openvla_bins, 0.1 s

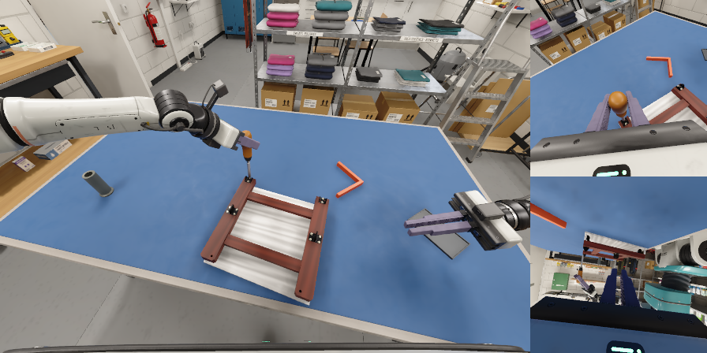R 371 130 478, -95 21 24, 0 75 -66, 10. L -46 -107 587, 50 6 87, 73 52 -45, 35. Base. Camera 589, 0 -66 -75

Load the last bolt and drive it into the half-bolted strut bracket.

128 128 128 128 128 128 20 128 128 128 128 128 128 0 128 128 128
